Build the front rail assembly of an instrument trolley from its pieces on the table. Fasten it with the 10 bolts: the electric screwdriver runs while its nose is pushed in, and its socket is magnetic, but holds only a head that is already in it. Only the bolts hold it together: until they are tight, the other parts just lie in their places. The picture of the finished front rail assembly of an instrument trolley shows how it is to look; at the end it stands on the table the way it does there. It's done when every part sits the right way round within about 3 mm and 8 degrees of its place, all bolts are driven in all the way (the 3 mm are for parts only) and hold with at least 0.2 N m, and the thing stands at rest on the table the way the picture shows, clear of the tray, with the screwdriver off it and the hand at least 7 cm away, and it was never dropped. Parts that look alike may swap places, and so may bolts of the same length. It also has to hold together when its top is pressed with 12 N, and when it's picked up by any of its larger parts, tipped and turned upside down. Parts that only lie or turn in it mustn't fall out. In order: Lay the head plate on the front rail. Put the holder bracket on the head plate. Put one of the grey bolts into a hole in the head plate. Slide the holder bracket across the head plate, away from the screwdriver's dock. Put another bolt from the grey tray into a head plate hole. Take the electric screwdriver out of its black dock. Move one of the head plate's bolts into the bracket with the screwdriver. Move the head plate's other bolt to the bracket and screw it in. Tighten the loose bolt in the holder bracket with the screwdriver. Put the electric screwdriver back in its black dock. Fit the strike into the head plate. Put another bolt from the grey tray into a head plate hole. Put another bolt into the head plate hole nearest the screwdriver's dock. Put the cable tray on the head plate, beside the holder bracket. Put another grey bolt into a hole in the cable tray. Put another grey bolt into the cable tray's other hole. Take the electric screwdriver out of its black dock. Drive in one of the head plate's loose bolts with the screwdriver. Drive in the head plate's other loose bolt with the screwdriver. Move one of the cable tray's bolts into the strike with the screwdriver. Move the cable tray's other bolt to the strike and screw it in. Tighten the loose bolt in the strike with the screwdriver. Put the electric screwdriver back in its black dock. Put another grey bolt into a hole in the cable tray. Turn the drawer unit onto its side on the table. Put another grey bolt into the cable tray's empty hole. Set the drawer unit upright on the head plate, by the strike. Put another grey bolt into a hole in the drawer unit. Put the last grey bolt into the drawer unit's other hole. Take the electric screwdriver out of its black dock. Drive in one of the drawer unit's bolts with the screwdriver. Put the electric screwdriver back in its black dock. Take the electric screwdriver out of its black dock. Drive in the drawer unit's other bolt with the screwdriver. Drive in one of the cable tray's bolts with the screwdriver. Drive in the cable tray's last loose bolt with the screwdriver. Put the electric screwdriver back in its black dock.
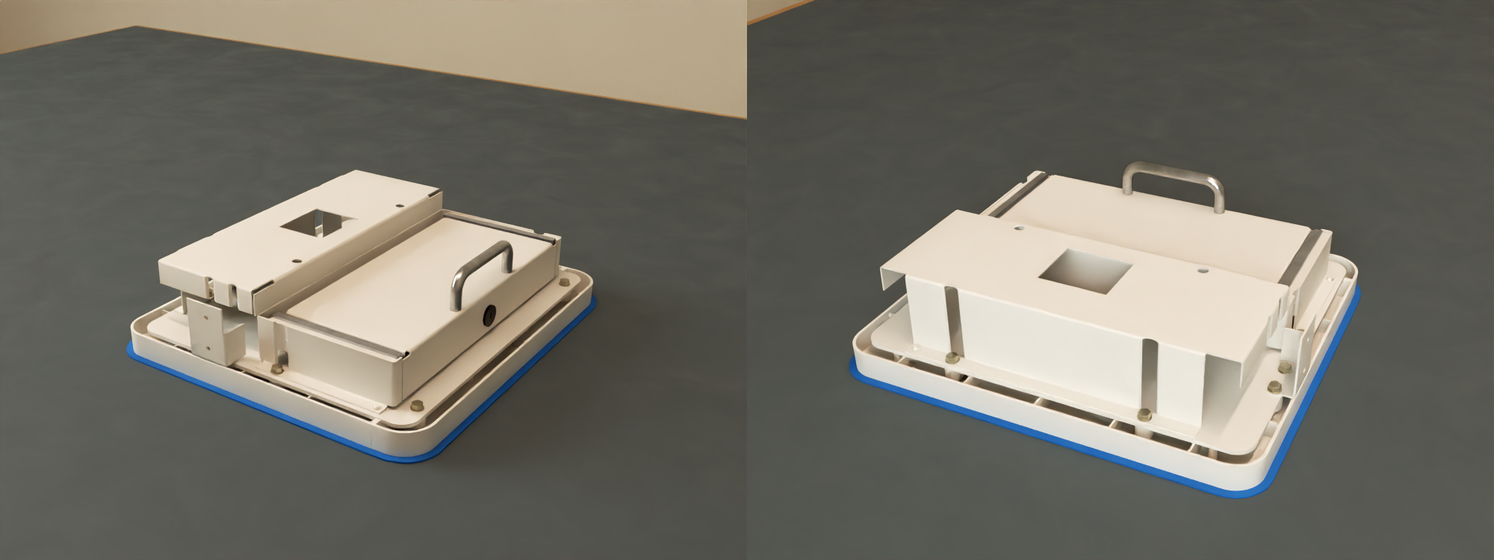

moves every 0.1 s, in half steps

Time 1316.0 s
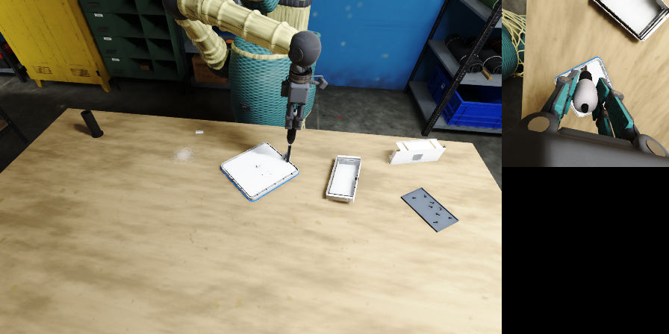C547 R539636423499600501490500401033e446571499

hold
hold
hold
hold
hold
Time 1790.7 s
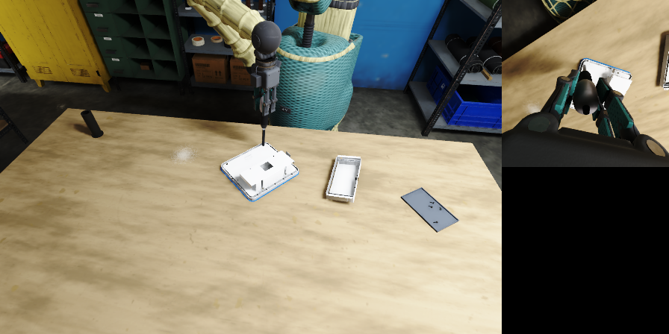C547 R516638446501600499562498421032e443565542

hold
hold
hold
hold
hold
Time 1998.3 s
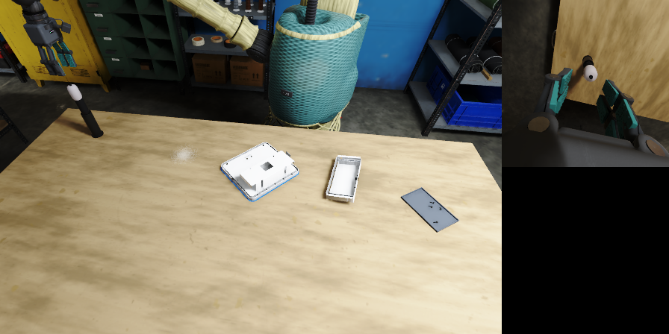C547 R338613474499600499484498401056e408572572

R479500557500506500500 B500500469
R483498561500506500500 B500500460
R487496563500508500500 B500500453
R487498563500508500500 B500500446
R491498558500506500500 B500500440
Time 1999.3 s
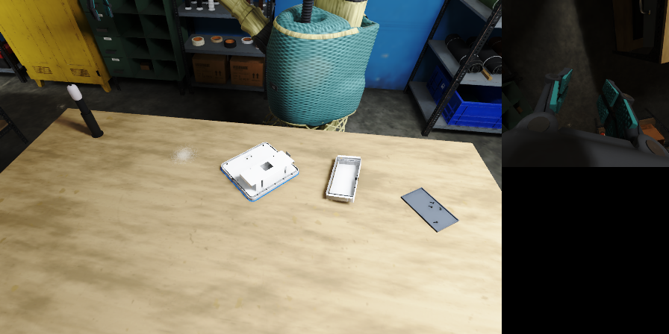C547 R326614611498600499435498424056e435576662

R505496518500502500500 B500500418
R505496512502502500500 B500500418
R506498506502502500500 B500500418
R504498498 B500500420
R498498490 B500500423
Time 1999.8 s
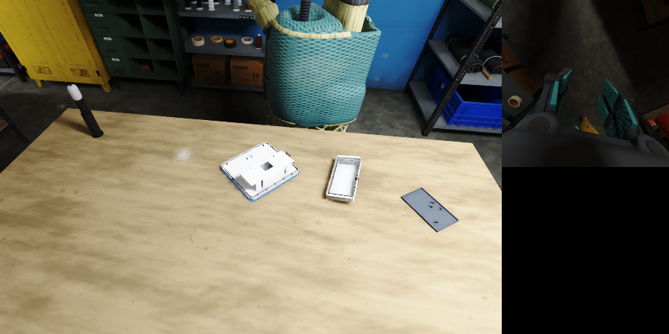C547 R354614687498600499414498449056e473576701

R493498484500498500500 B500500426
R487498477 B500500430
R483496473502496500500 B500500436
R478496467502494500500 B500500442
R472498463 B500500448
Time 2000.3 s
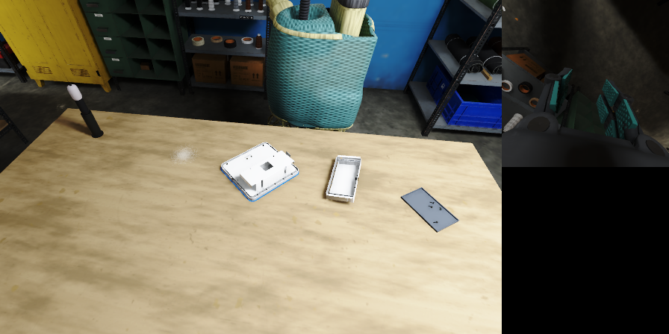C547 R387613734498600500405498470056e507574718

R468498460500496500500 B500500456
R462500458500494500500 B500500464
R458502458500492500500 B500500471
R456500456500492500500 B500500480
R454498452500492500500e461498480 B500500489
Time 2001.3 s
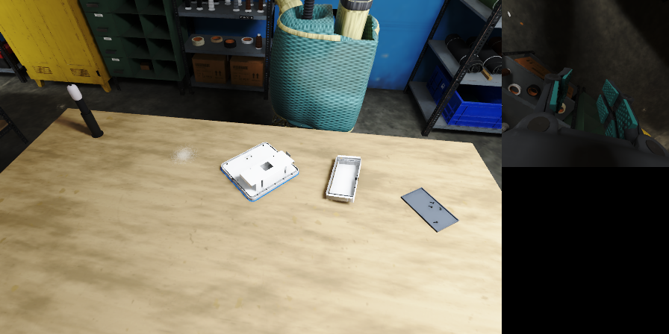C547 R397614736499600500404499472056e516572714

R498496496 B462500501
B455500501
R502498498 B448500501
B442500500
R506498500 B438500500
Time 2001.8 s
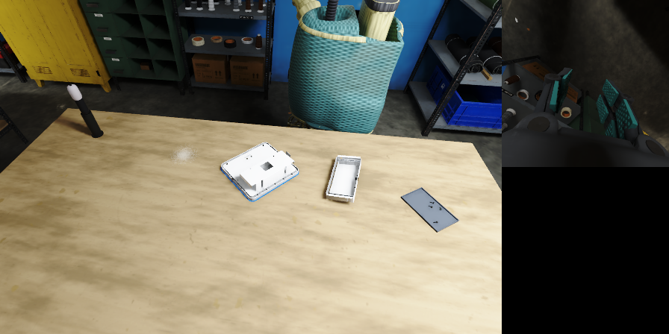C547 R422614731498600500404498471056e541572710

R504496500 B435500500
B431500500
B430500500
B430500500
B430500500
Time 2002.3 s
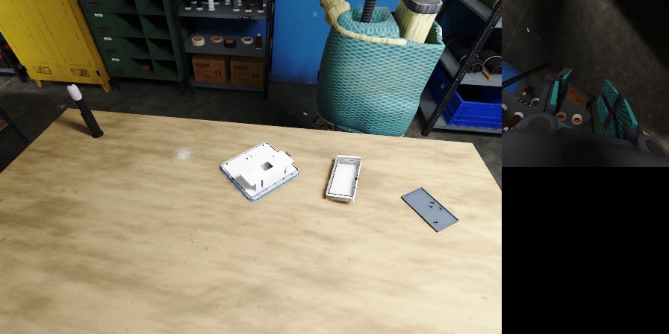C547 R458613725498600500404498471056e577572704

B431500500
B434500500
B438500500
B443500500
B447500500
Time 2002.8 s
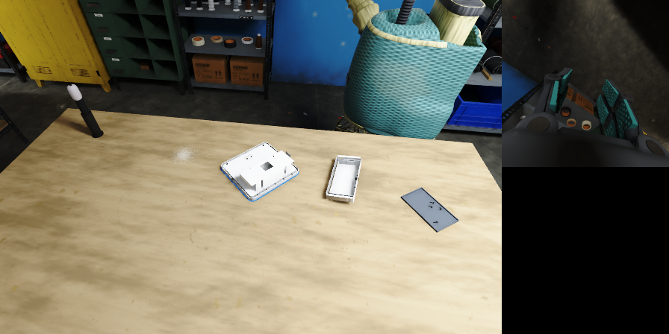C547 R493613720498600500404498471056e612572698

B453500500
B461500500
B468500500
B476500500
B485500500
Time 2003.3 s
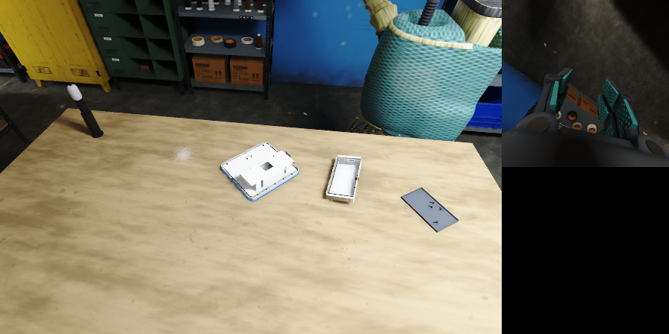C547 R513613716498600500404498471056e631572695

B493500500
R496502496 B498500503
R490502490 B500500508
R481498477500496500500 B501500514
R472498467500494500500 B501500521
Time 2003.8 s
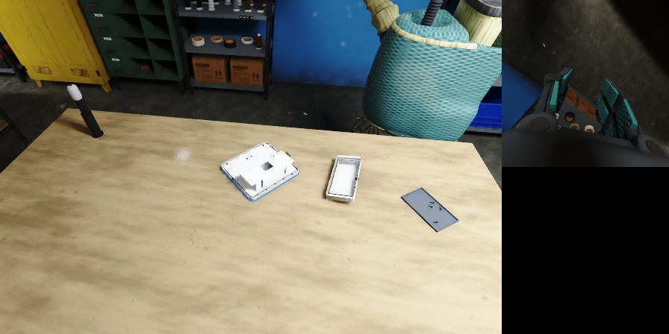C547 R509614710498600500405498468056e628571692

R466498460500494500500 B500500529
R466500456502494500500 B500500535
R468498454502494500500 B500500541
R470498455500494500500e471504477 B500500547
R474498457500496500500 B500500553
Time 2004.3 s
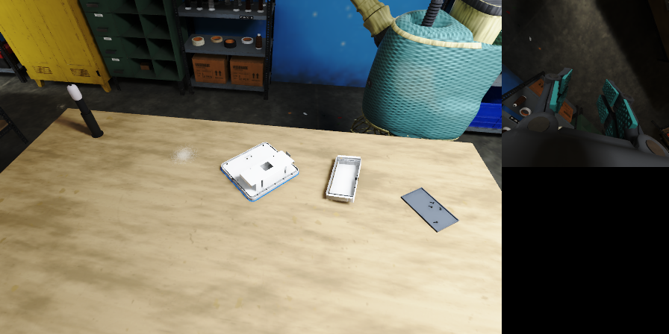C547 R480613670498600500413498450056e601571673

R478500459500496500500 B500500558
R480498457500494500500 B500500563
R484498459500494500500 B500500567
R488498461 B500500572
R492498466500496502500 B500500575
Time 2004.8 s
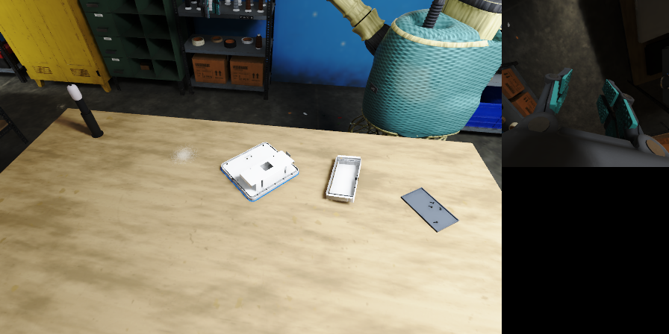C547 R452614602499600499431498428056e567571638

R495498470 B500500577
R497498474500498502500 B500500580
R497500476502498500500 B500500582
R501500478500496500500 B500500584
R503498482 B500500584
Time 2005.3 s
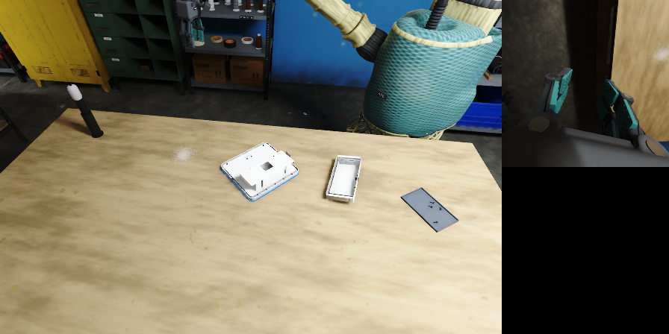C547 R446614519499600499459498409056e545571590

R504496492 B500500585
R502496494 B500500585
R502498498 B500500583
R500498506 B500500581
R497498512 B500500580
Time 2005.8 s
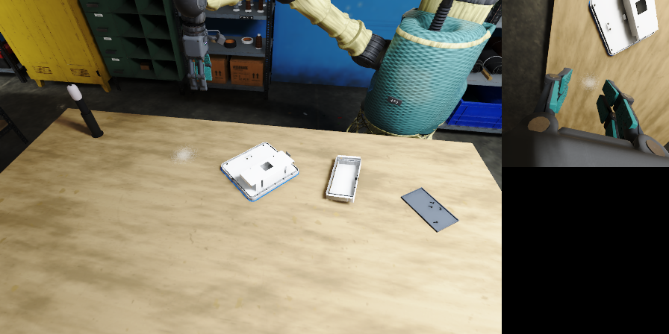C547 R467614441499600498490498401056e538571539

R497498512500502500500 B500500577
R495498514 B500500574
R491498518500502502500e491504518 B500500571
R487500521500504502500 B500500566
R485500525500504500500 B500500561
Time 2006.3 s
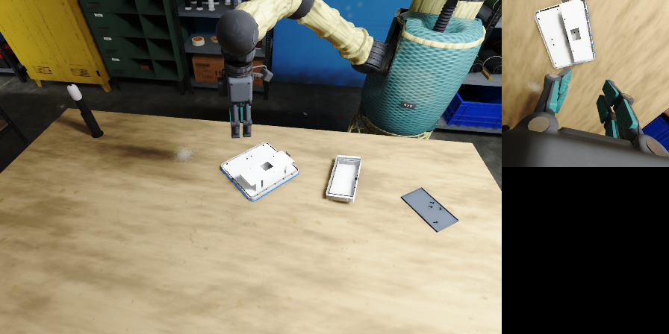C547 R500614386499600498515498401056e543572499

R481498529500504500500 B500500557
R479498529500504500500 B500500552
R475498529500504500500 B500500546
R471498531500504500500 B500500540
R468498535500506500500 B500500534
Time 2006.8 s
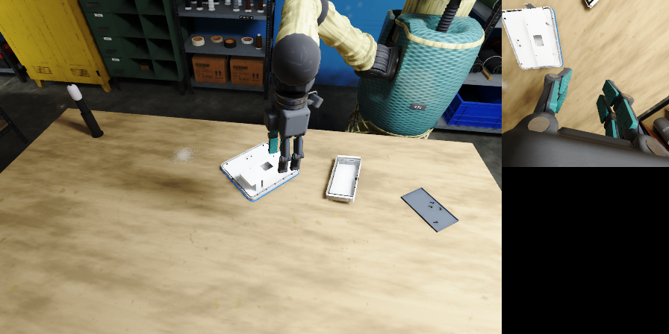C547 R526614359500600498530498405056e550571477

R468498535500506500500 B500500527
R464498536500506500500 B500500521
R462498536500506500500 B500500514
R460500536500506500500 B500500507
R462498536500506500500e472508533
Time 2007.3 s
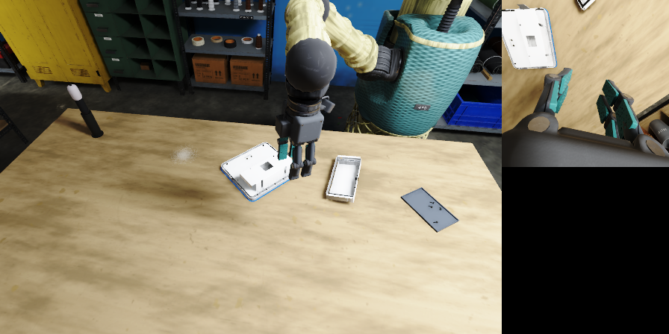C547 R529614356499600498531498405056e549571476

R468498533500506500500
R479500521
R491498512
R498496504500500500500
hold
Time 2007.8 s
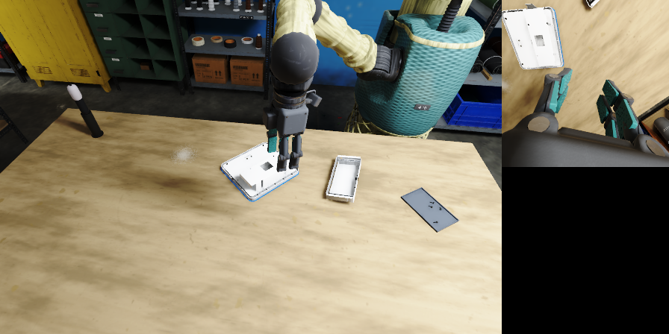C547 R523613362500600498528498404056e545572480

R502500500
hold
hold
hold
hold
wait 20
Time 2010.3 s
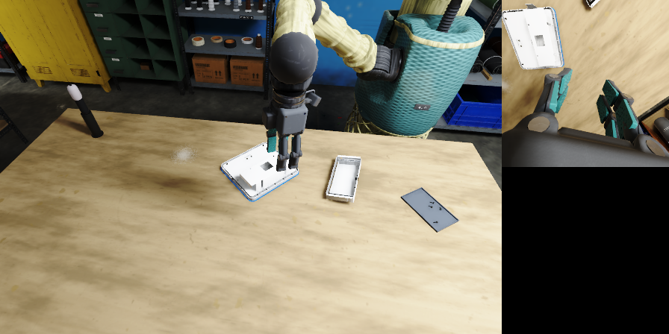C547 R523614362500600498528498404056e545572480

R502500500500500500503
R512504503502496498503
R526508505504492494495
R548514506506484490500
R568518509511478488493
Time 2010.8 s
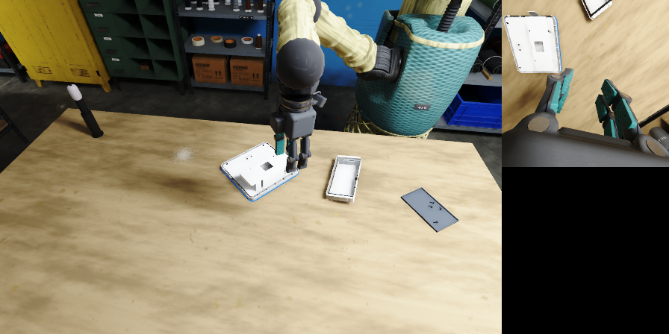C547 R531616363505600502537500407048e544573480

R578522512513474487500
R582528512515472483497
R584532512515472483500e499518482
R588532508515472483496
R592532510515472481500
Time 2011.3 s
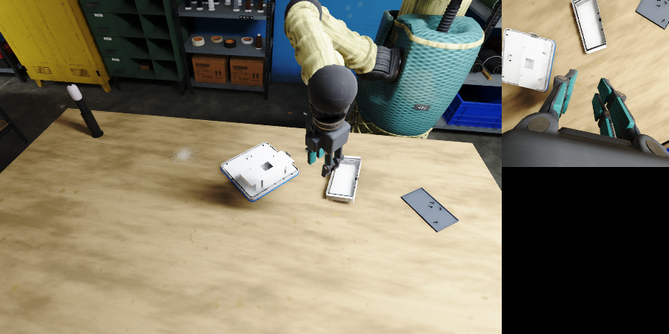C547 R553624366516597518560505420039e545575477

R596532508513472479496
R598536509513472479500
R598536507513474479497
R598536505511476478500
R596534506511476476496e506526464
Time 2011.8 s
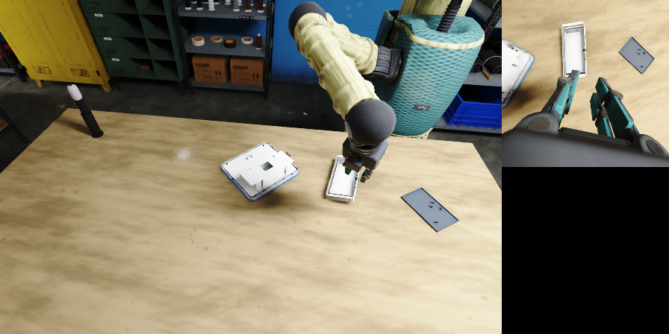C547 R579634368528590534578499438027e548578469

R592536506513476477500
R590540506513478477496
R592542506513482479500
R590542508513484479496
R588542508513484479500
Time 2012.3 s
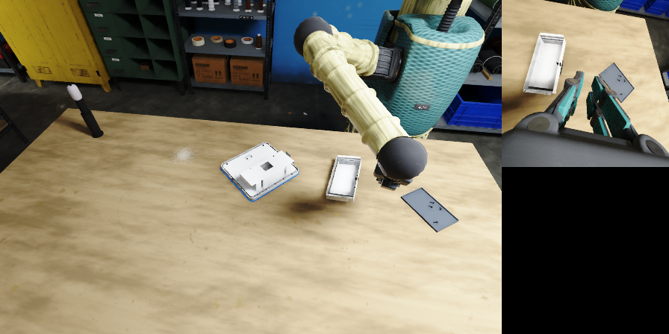C547 R603645370537578550588490453018e551585458

R586542506515486481497
R588542504517488485500
R590542498519488489500
R590540498518490491500
R590542502518492493500e541536444
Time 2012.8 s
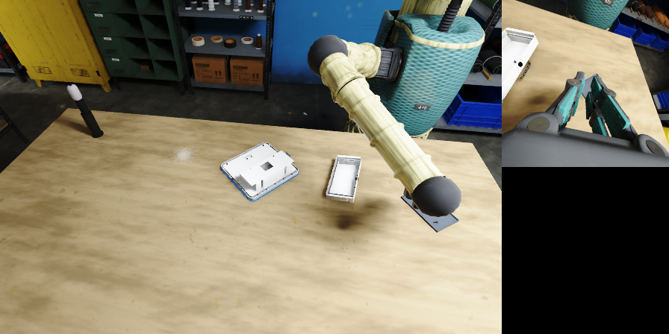C547 R627656371538564566591486461014e561593444

R588542504520494495500
R586542502522496499503
R588542500522498503503
R588544502522498503503
R578544502522500503495
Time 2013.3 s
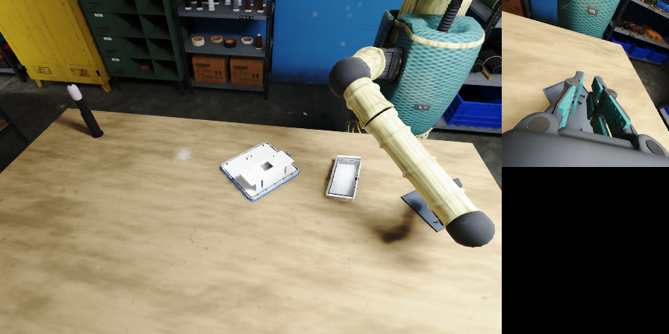C547 R650668372535549580593495463017e576602429

R566544499518500503500
R544538498512500503500
R522530501
R506518500
R500506500
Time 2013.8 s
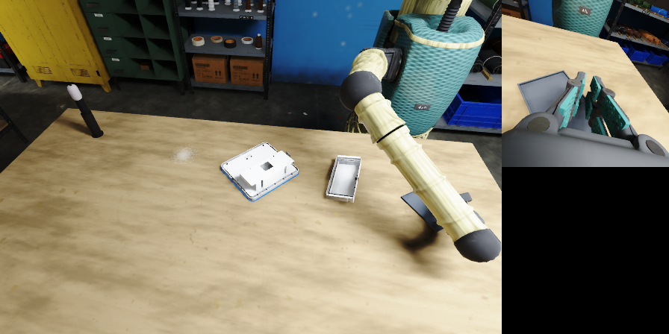C547 R658676371534544583593499462012e584609422

hold
hold
hold
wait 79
R500506500
R500516500
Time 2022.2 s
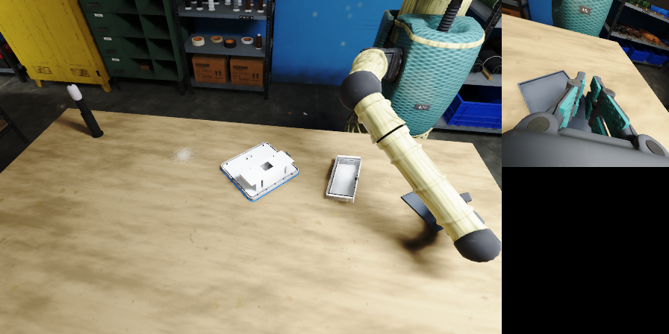C547 R658676371534544583593499462012e584609422

R500518500
R500516500
R502508500
R502504500
R500500500500500500488
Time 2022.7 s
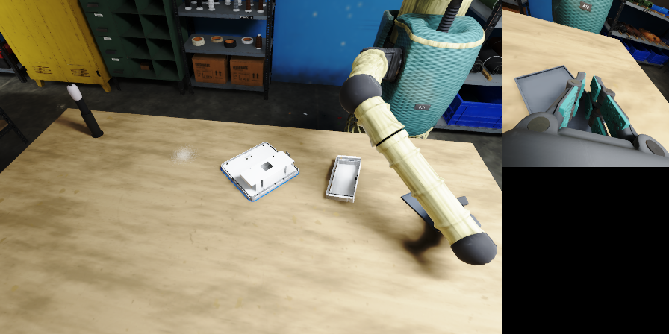C547 R658680371534544583593499462012e584611422

hold
hold
hold
hold
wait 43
R500496502
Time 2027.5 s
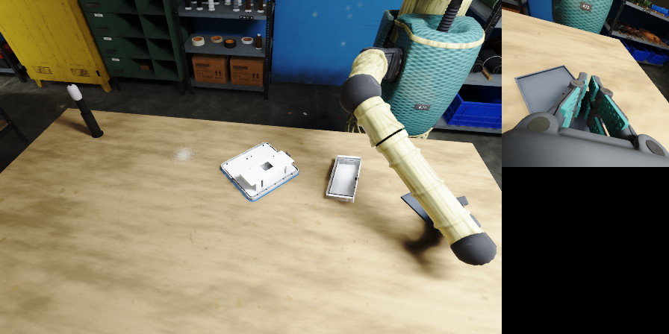C547 R658679371534544583593499462006e584611422

R500482502500500502500
R490470500498502506500
R468466495493508518500
R446468489493514526500
R438474489491516530500
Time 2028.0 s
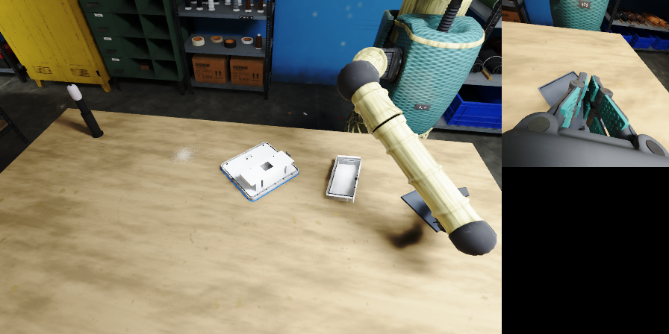C547 R650672370534552578589510455006e581603426

R438484491491516530500
R434490493491518530500
R428494491491518532500
R424496490491520530500
R426500491491520530500
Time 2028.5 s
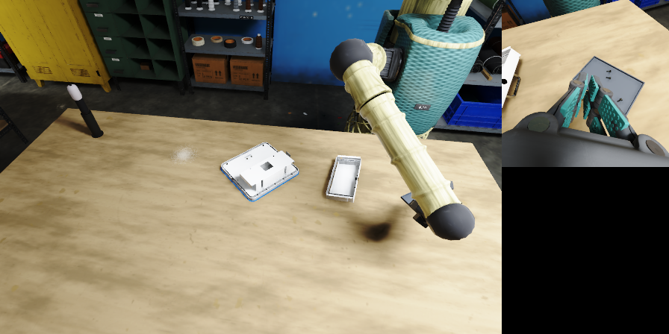C547 R631670367530567567573529438006e575591434

R430500493493520530500
R434498493493520530500
R432496493491522528500
R428494495491524528500
R426494497493524526500
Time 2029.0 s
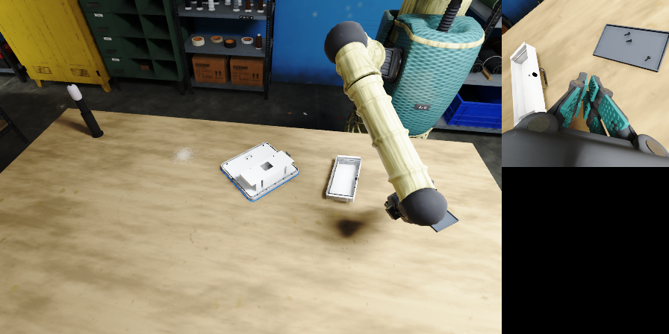C547 R611670365524579556549540423006e571583442

R428496501493524526500
R430498503493524526500
R430498503493526526500
R432500505493526526500
R430500507493526524500
